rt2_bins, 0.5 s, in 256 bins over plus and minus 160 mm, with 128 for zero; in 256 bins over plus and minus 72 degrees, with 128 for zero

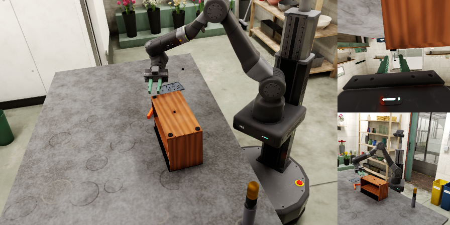R 473 -359 209, 76 59 -27, -61 79 0, 28. Base. Camera 1167 478 867, -55 -60 -59, -69 72 -8

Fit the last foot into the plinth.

0 96 109 135 118 133 123 180 128 128 128
